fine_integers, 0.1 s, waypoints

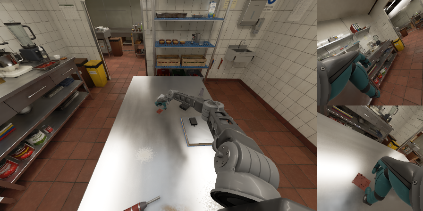R 477 -749 795, 1 0 -100, 99 -13 1, 30, tips 16 16 107, 16 78 107, 6 44 75, -10 40 66. L 567 241 1106, 46 -17 -87, -82 30 -50, 82, tips 15 2 124, 24 -95 125, 7 -95 125, -10 -40 66. Base. Head -66 42. Camera 194 -76 1496, 30 -67 -68, -91 -41 0
47666,-74851,79498,23508,20707,132,3036,1594,1551,10701,1590,7814,10734,615,4362,7478,-1028,4025,6645,56679,24071,110568,-15945,22817,-6098,8236,1509,206,12439,2370,-9547,12544,668,-9513,12531,-986,-4001,6559,0,0,0,-11481,7417

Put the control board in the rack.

47693,-74965,77633,23510,20703,132,3014,1587,1529,10674,1588,7818,10729,616,4365,7396,-1026,4024,6631,56741,24109,110547,-16005,22836,-6045,8209,1524,223,12447,2366,-9551,12542,669,-9494,12531,-991,-4055,6493,2,23,7,-11456,7416
